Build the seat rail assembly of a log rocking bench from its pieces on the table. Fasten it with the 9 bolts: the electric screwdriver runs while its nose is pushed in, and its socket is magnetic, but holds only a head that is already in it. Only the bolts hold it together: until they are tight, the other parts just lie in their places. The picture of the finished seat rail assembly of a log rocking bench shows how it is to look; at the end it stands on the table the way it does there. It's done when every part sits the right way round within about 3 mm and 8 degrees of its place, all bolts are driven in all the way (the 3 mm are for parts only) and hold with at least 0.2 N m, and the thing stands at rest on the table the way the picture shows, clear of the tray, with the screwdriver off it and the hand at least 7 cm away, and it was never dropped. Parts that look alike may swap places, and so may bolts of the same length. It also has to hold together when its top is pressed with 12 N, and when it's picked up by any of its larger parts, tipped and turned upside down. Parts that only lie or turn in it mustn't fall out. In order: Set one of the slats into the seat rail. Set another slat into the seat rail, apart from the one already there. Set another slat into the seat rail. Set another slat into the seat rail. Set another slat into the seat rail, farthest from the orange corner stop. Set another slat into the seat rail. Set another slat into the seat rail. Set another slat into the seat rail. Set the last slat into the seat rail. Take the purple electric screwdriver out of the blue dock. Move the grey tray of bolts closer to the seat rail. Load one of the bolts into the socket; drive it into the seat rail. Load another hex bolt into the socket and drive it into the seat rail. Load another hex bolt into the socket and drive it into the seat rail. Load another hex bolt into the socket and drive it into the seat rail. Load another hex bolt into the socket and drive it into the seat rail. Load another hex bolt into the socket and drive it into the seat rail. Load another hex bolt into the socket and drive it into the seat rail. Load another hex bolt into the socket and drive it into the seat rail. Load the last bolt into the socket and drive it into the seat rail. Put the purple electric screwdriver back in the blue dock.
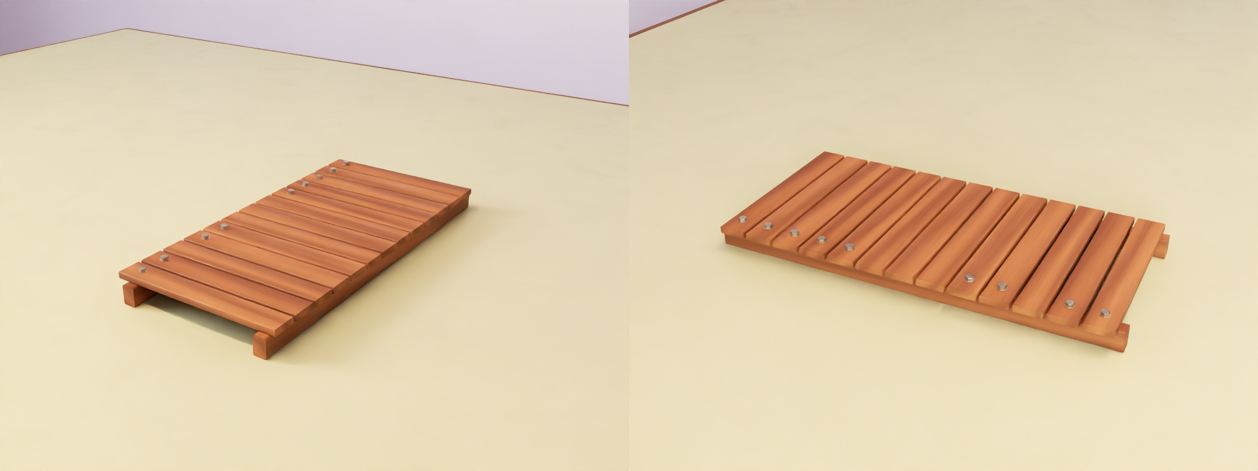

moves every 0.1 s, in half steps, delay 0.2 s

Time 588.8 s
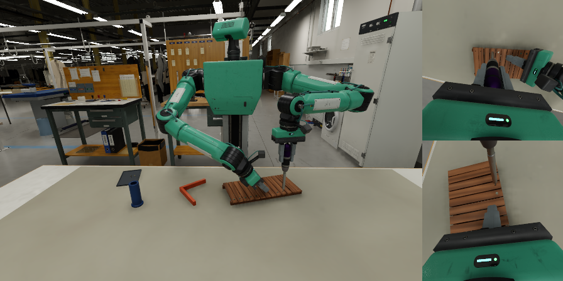C520 R554621432566574512517500402000e449556484 L570588431500600500400500492029e654536471

hold
L499504502
hold
L499504502
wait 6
L499498502
L501494503
L499494502
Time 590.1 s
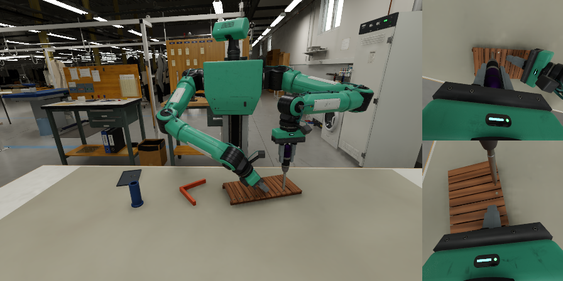C520 R554621432566574512517500401000e449556484 L570588431500600500400500492029e654536471

L499492502
hold
hold
hold
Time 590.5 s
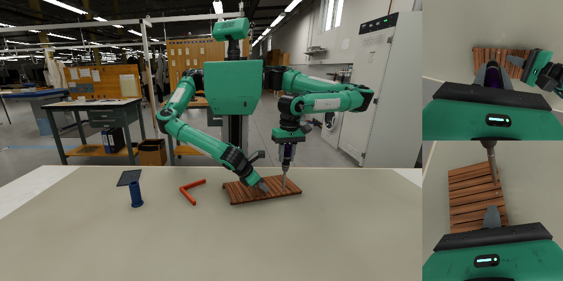C520 R554621432566574512517500402000e449556484 L570588431500600500400500492029e654536471

hold
hold
hold
hold
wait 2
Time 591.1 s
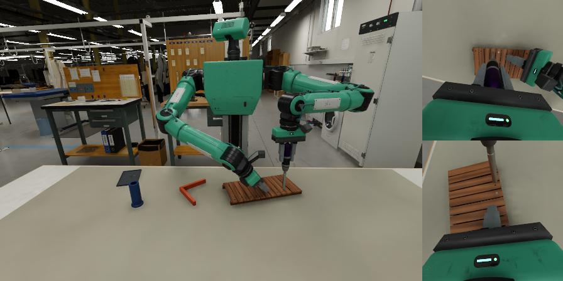C520 R554621432566574512517500402000e449556484 L570588431500600500400500492029e654536471

L496498502
hold
L496500502
L499502502
hold
L499500502
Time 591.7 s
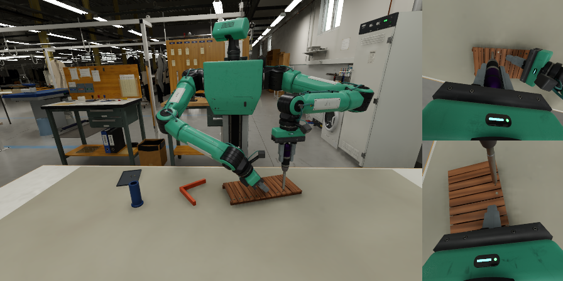C520 R554621432566574512517500402000e449556484 L570588431500600500400500492029e654536471

L499500502
L499500502
L499500502
hold
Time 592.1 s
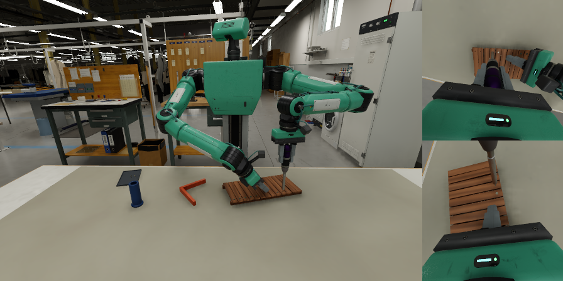C520 R554621432566574512517500402000e449556484 L570589431500600500400500492029e654536471

hold
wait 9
L499500502
L499504502
L499508502
